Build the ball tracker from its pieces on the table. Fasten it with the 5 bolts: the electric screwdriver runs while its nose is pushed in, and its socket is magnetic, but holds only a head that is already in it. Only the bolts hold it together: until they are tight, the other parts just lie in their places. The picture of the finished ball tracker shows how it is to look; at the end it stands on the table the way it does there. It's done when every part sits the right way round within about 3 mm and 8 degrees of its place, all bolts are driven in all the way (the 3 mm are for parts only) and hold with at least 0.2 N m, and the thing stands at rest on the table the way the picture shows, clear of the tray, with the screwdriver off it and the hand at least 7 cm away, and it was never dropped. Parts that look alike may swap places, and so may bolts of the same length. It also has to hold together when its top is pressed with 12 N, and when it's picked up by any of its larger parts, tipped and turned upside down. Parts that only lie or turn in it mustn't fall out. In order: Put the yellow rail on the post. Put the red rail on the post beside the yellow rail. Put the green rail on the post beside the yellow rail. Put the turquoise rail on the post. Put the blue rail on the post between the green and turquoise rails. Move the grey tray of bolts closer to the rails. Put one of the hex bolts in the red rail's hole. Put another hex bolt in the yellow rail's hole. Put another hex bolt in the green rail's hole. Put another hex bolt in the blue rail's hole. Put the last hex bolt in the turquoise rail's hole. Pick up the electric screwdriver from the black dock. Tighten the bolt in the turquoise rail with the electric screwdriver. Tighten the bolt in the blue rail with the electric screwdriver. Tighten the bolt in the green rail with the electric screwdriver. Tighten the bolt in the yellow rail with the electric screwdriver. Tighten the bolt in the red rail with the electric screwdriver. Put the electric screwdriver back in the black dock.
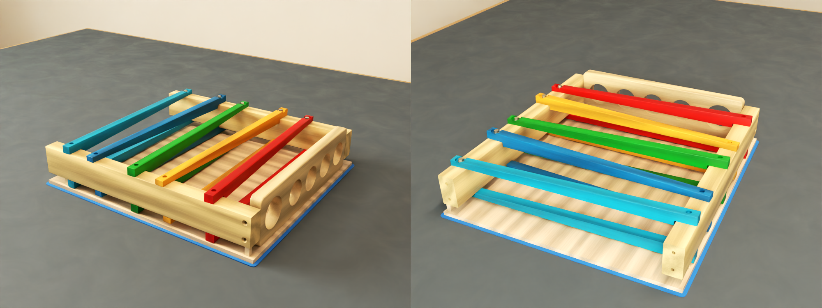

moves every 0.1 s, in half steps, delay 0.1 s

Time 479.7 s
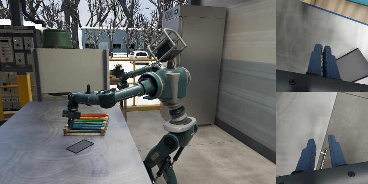C513 R459620730477593529575498566024e544549718 L390637562484599500599516507005e458574518

L474488543467518496500
L473486546467518496500
L472484549466520494500
L472482549463520493500
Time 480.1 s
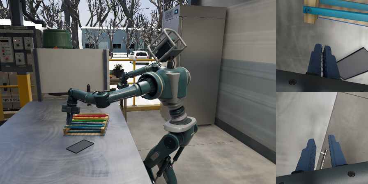C513 R459620730477593529575498566024e544549718 L385634571487597478599511491005e449578535

L472484549464520495500
L475490541470516497500
L478500533476514496500
L484516521483510497500
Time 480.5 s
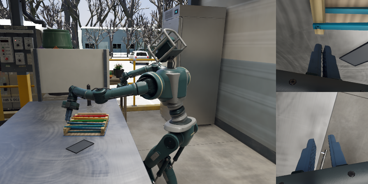C513 R459620730477593529575498566024e544549718 L379631580487589457597502476005e443578557

L489528514490506498500
L495532507496504500500
L497530504498502501500
L498524501
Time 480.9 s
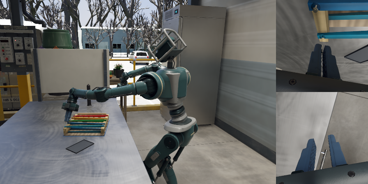C513 R459620730477593529575498566024e544549718 L377635583487585450596498471005e443579567

L500516500
hold
hold
hold
